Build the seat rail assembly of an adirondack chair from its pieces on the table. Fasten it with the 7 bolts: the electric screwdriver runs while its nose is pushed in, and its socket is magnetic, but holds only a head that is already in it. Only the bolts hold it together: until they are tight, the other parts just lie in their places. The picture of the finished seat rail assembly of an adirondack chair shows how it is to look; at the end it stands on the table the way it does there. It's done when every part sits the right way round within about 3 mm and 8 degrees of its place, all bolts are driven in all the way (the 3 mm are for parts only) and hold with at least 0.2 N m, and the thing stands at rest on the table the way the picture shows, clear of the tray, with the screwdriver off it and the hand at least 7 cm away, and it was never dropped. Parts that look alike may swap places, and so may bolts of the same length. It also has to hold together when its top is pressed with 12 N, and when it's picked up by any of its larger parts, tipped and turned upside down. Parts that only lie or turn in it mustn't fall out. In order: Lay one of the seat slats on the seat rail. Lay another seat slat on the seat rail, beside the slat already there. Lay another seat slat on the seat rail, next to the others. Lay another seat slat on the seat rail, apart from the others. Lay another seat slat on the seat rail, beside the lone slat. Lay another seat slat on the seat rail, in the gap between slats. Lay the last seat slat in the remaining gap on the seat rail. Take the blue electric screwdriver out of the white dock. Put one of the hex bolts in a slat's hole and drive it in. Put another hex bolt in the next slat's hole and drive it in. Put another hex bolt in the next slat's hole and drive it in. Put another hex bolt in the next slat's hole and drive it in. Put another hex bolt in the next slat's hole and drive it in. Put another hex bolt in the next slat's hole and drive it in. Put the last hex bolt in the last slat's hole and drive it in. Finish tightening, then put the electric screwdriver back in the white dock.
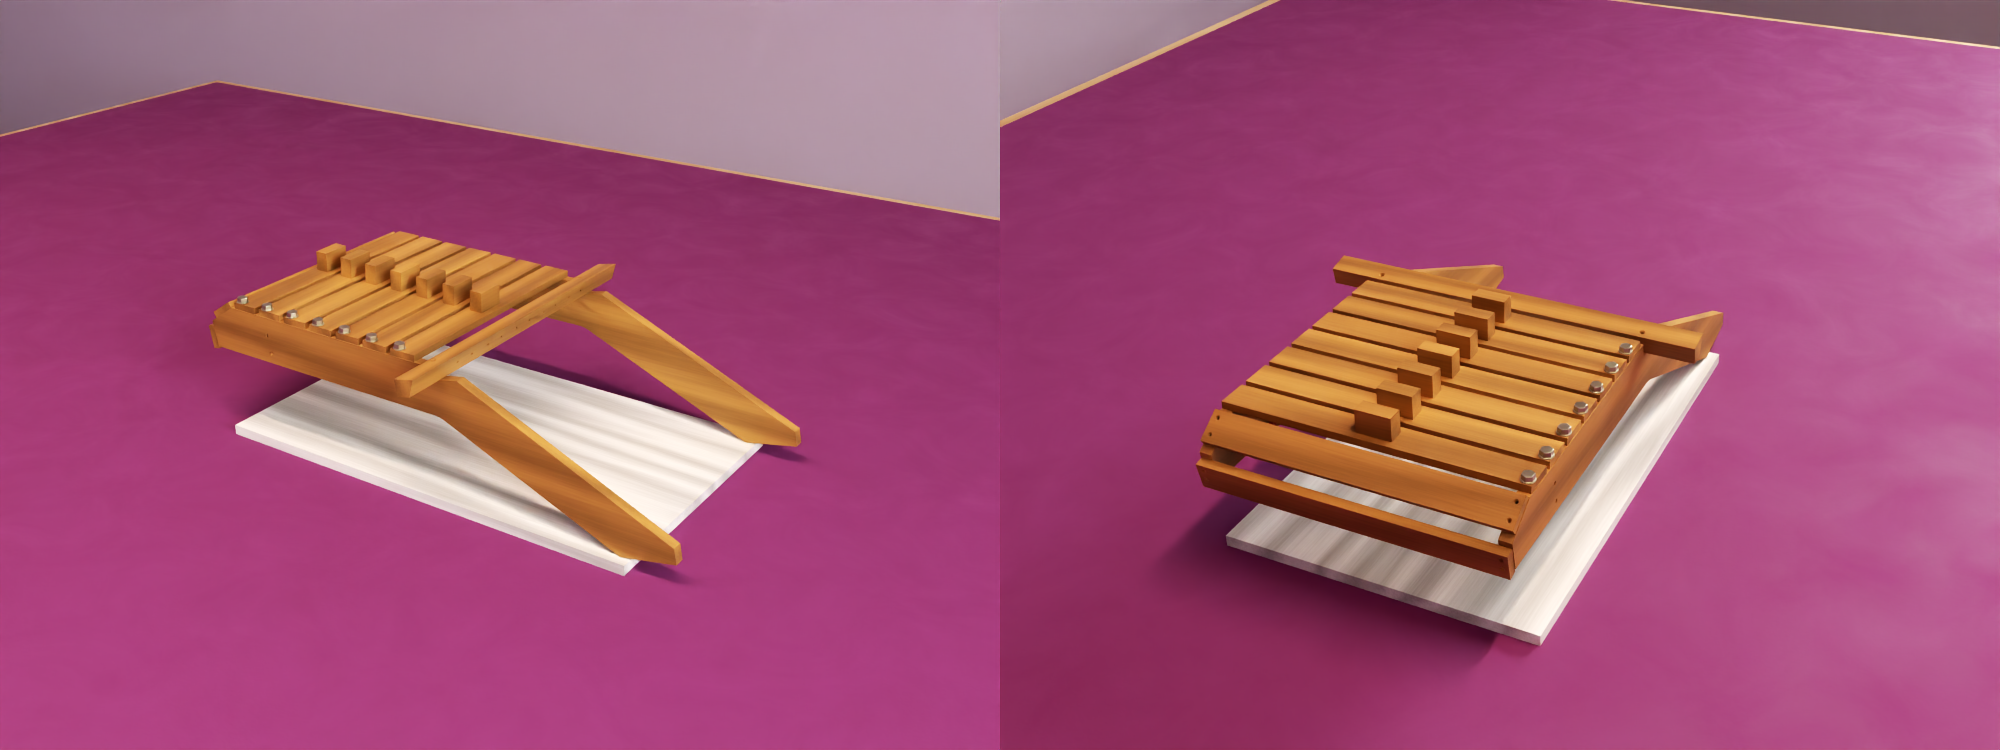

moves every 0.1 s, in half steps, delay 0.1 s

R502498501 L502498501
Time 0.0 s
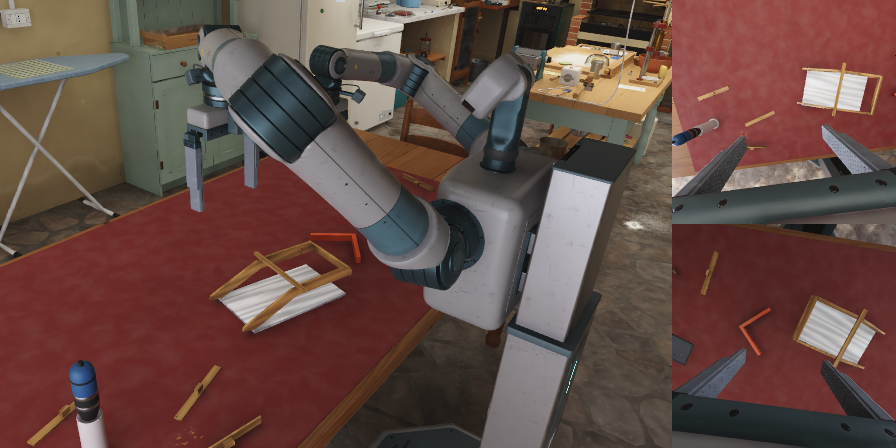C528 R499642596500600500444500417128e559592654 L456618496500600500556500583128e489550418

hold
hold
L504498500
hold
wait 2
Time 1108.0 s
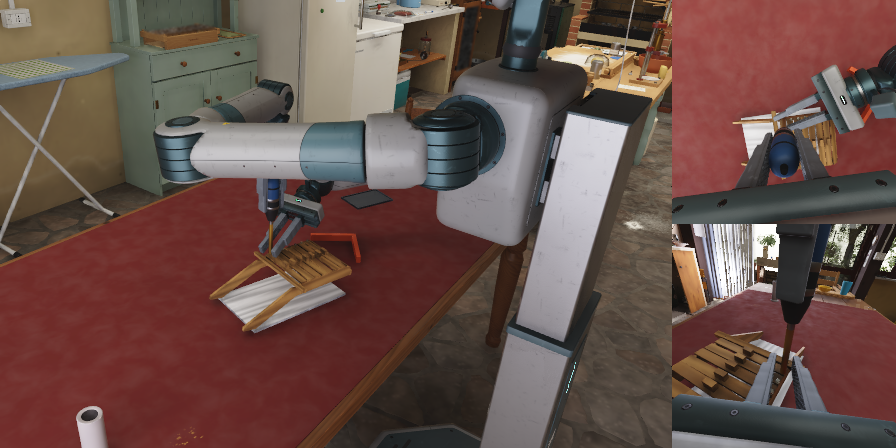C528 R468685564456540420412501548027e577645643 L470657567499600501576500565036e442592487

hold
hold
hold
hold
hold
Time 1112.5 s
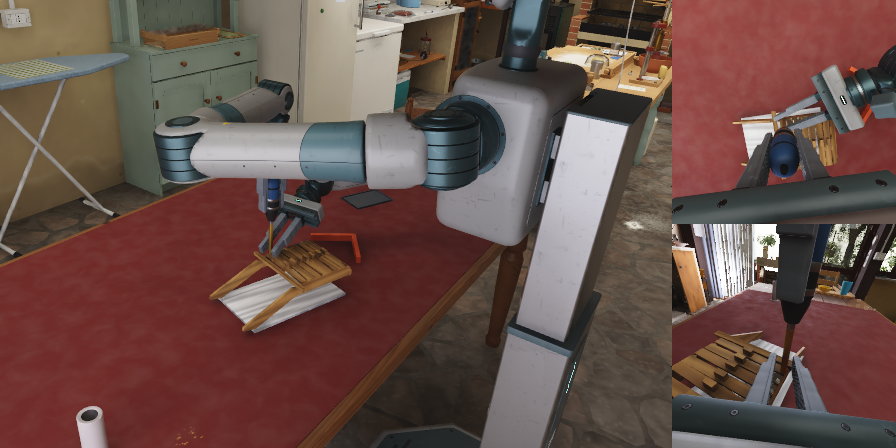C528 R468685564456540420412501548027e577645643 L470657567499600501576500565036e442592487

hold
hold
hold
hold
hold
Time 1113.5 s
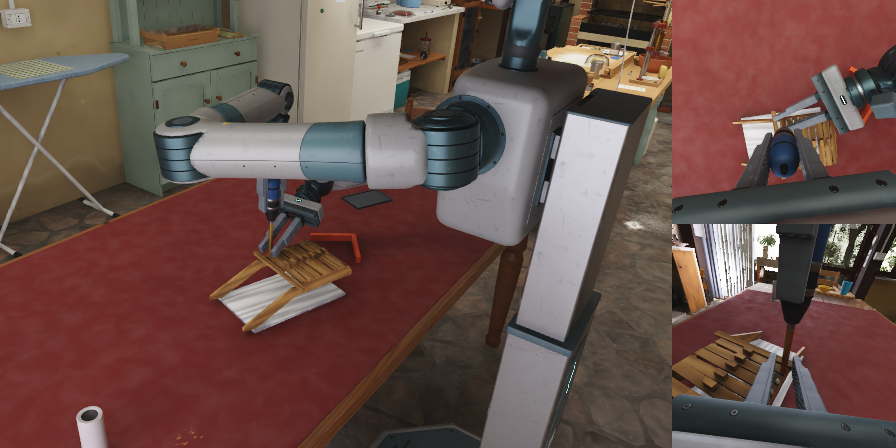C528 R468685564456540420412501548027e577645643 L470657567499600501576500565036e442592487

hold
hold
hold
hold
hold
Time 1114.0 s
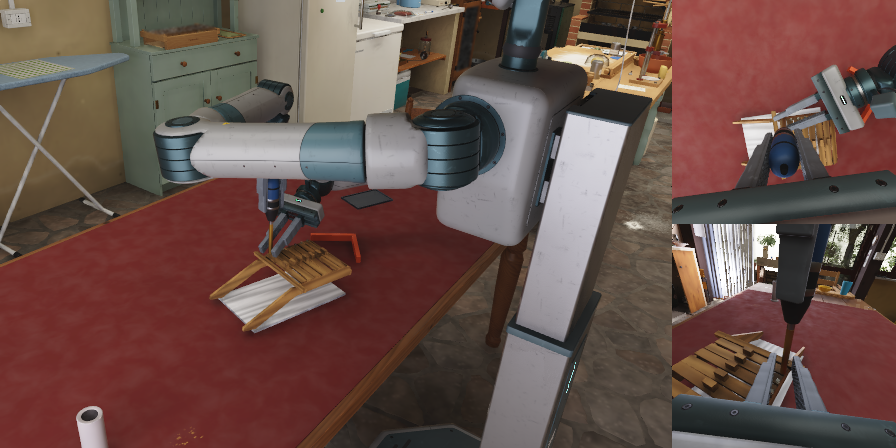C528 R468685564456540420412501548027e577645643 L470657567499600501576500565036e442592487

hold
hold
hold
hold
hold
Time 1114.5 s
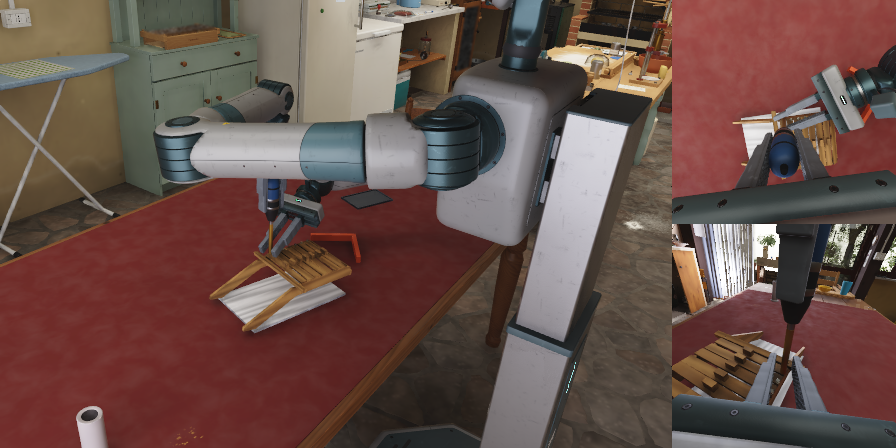C528 R468685564456540420412501548027e577645643 L470657567499600501576500565036e442592487

hold
hold
hold
hold
hold
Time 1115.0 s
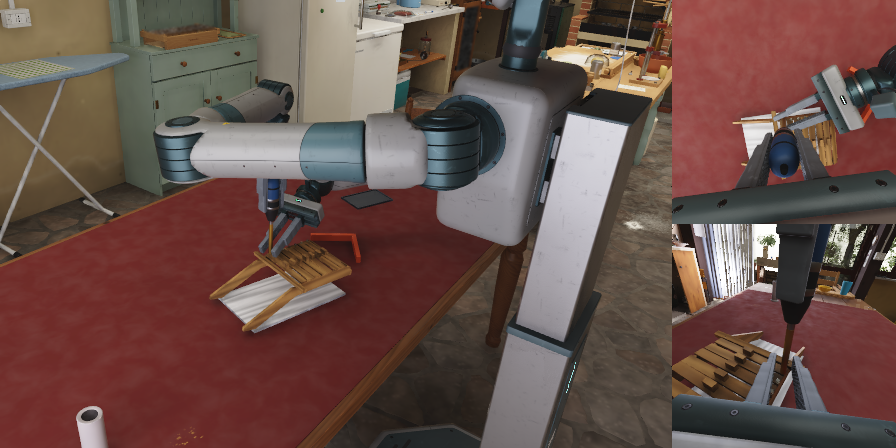C528 R468685564456540420412501548027e577645643 L470657567499600501576500565036e442592487

hold
hold
hold
hold
hold
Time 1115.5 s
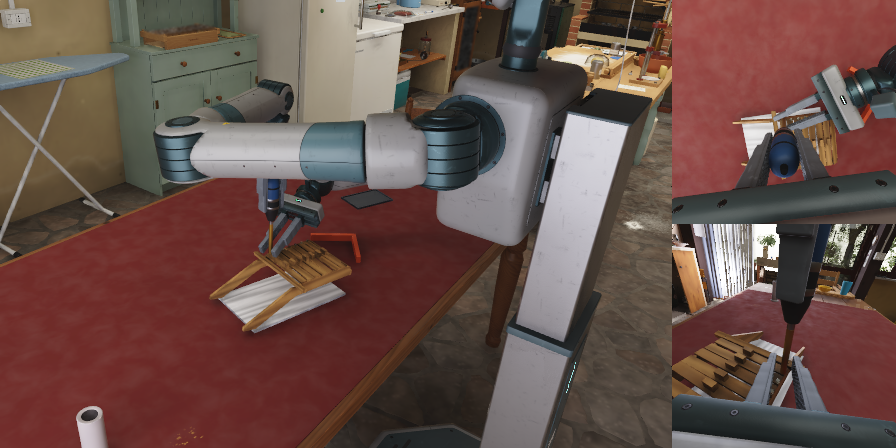C528 R468685564456540420412501548027e577645643 L470657567499600501576500565036e442592487

R503508499 L500496500
L500484500
L498468499
L498452499
R507496503 L499426493502502501500
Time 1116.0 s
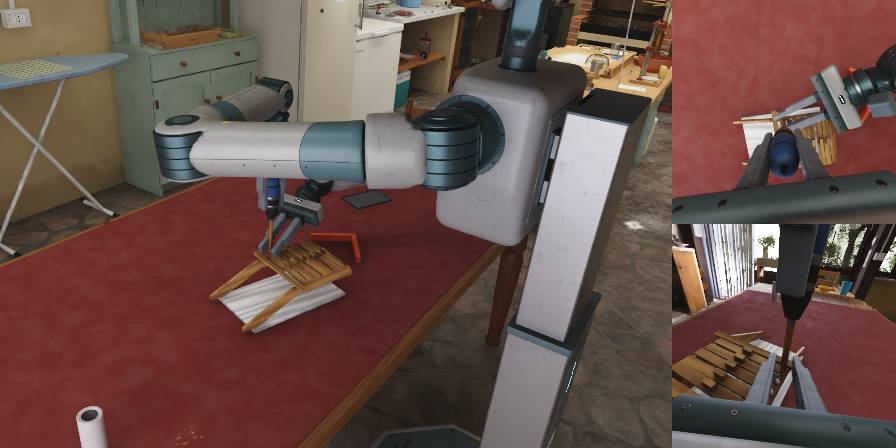C528 R467685564456540420412501548027e577645643 L469655567499600501576500565036e442591487

R512480514 L498416484500504500500
R523466538 L487430449500512500500
R536454565502500501504 L468452411500520500500
R553448581508500497500 L457476380500526500500
R564442585514500493500 L452488367500530500500
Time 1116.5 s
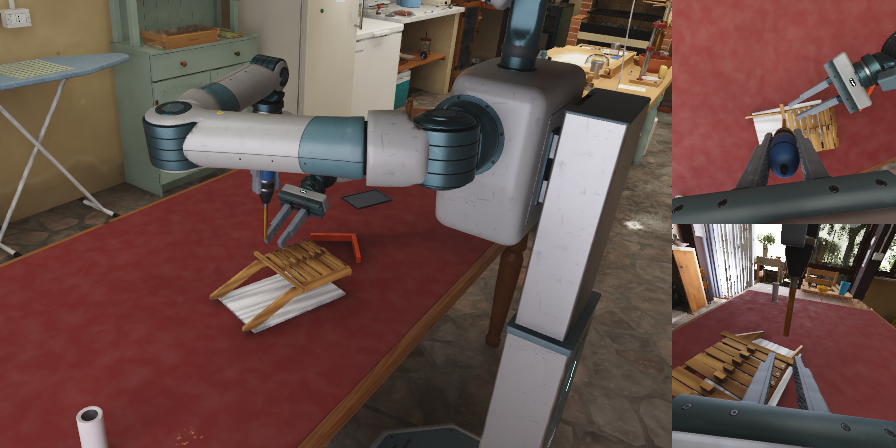C528 R471681571456541420413501549031e581642647 L466642559499600501581500559036e441584480

R575442586525500487500 L451492363498532499500e504494356
R582450589531500483500e548394577 L450494362498534499500
R591460593537498479500 L450494360498534499500e521492351
R594466596537498479505e550400562 L453498359500532500500
R598464602540498478500 L453496363499532502500e537492359
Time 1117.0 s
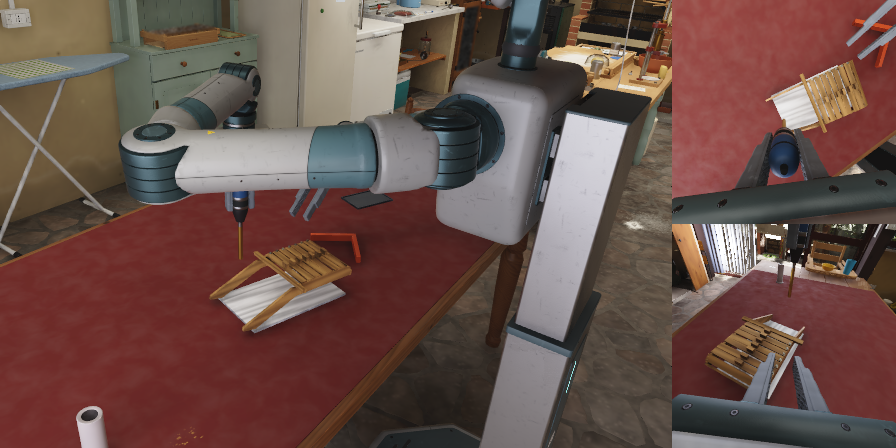C528 R487671589461560430413500549031e593624662 L455641531500600501592500538036e441583449

R604466604540500478503 L454498368499532502500
R605460607540500478500 L452498371497532501500
R607458606540500478500 L450502371498532499500
R606458605541498476500 L452502367500532500500
R604458604541498476503 L451500363500532500500
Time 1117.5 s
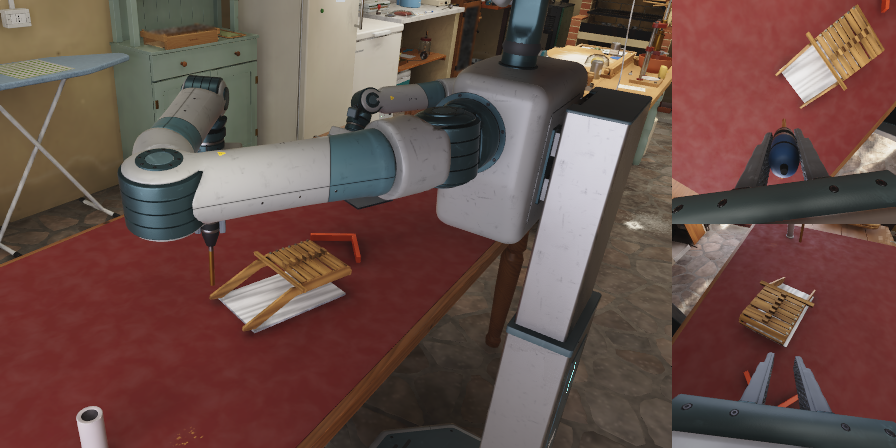C528 R508663610471582450413500549034e606604671 L445641504500600501599500517036e451582421

R602460603541498476500 L452498361499534502500
R602462603541500476503 L451498358499534502500
R604462604541500476500 L450496360499534502500
R606462605541500476500 L450490360499532502500
R603462602540498478500 L452490361499532502500
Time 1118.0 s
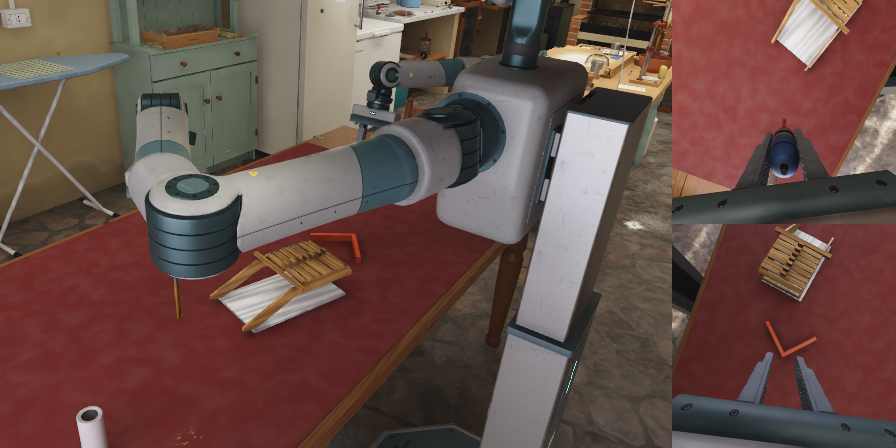C528 R528655631486596475413500549038e618591674 L434642475501600502600500493036e466580398

R600462598537498479500 L453492359497532501500e566494436
R585468581532500481500e535472499 L455496360497534501500
R568476561526500485504 L453498363499534502500
R543484537517500490500 L452500365499532502500
L450500366500532500500
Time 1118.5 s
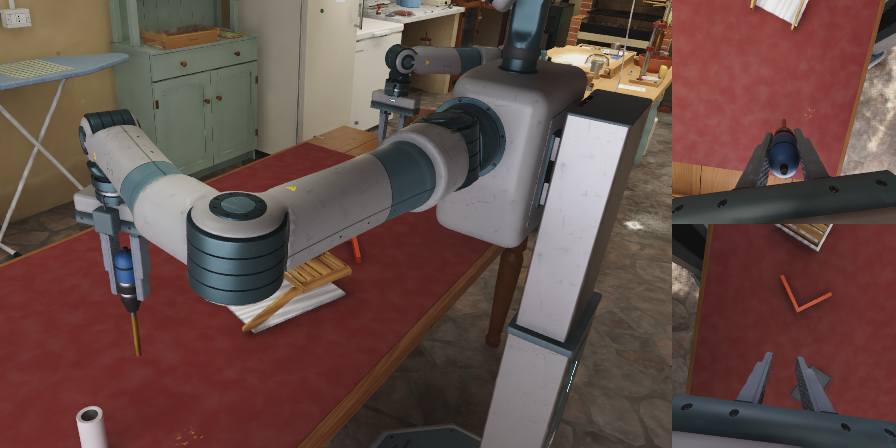C528 R546648648498600498413499549042e628584674 L424641446501600501595500470036e480578384

L451502369499532502500
L452506376499530502500
L465532407499522502500
L480562448
R502498501500500500503 L493588482497506501500
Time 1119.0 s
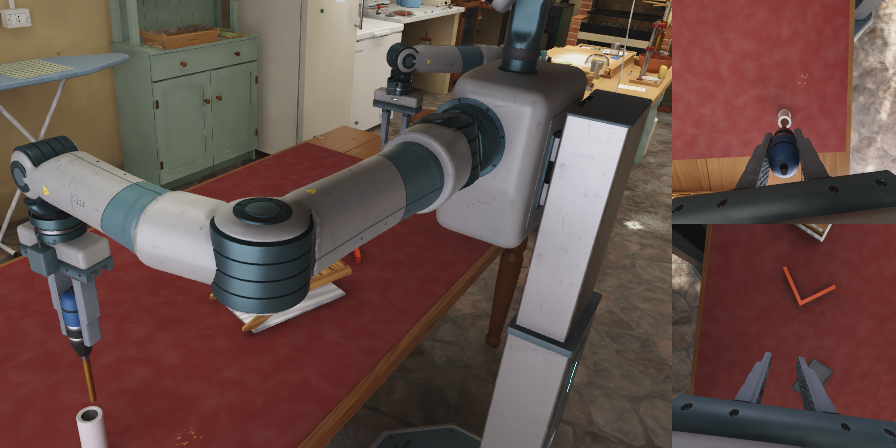C528 R547648650500600500413500549042e629583674 L414645422502600501588499452036e487577379

L499596497
R504500502500500500496 L503598499
L503596497
L503584497
L503570499
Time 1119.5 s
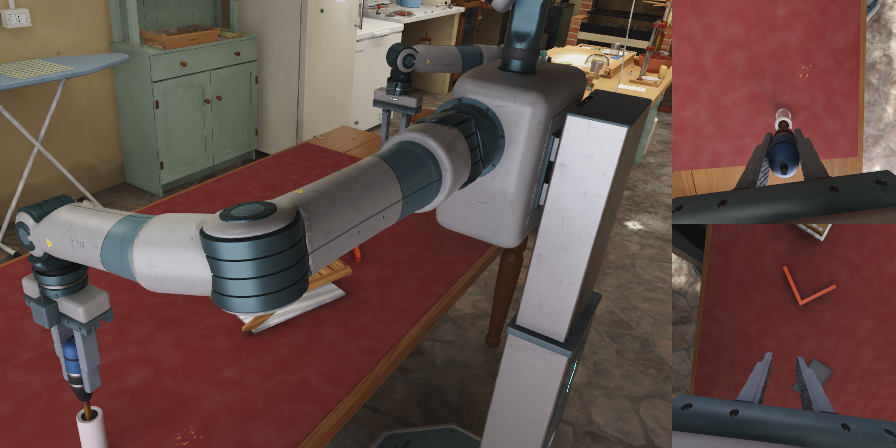C528 R547648650500600501413500549039e629583674 L413665421501600500587499450035e486578380

L504552500
L506536500
L506518500
hold
hold
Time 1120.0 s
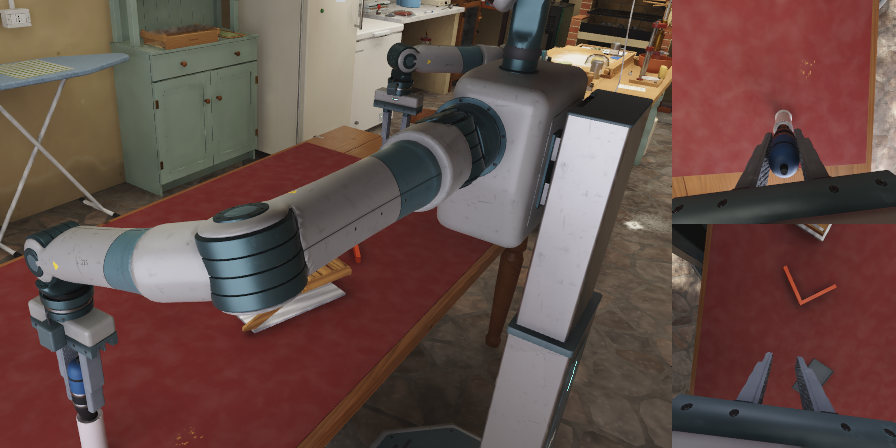C528 R548648650500600500413500549039e629583674 L414673421500600500587500450036e484580381

hold
hold
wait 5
L504516500503500499530
hold
hold
